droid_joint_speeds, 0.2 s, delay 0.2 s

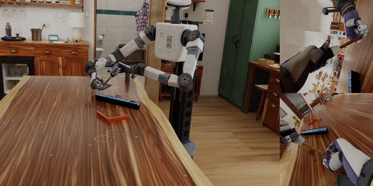R joints 39 36 -43 66 110 -64 -3, 571 -150 45, -47 74 -49, 88 44 -18, 0, tips 17 41 106, 19 53 108, 7 45 63, -10 43 56, -22 42 51. L joints 34 20 -64 105 -40 -46 31, 599 -36 153, 90 8 -43, -34 74 -58, 0, tips 66 -95 78, 21 -32 80, 6 -27 66, -11 -25 58, -27 -27 53. Torso joints 666. Base. Camera 1687 1488 574, -64 -72 -28, -76 65 5

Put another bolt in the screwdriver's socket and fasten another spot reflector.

[-0.43, 0.15, 0.24, 0.49, -0.04, 0.70, -0.02, 1.00, 0.000, 0.000, 0.000, 0.000, 0.000, 0.000, 0.000, 0.000, 0.000, 0.000, 0.000, 0.000, 0.000, 0.000, 0.000, -0.03, -0.17, 0.07, 0.06, 0.21, -0.51, -0.19, 1.00, 0.000, 0.000, 0.000, 0.000, 0.000, 0.000, 0.000, 0.000, 0.000, 0.000, 0.000, 0.000, 0.000, 0.000, 0.000, 0.000, 0.000, 0.000, 0.00]
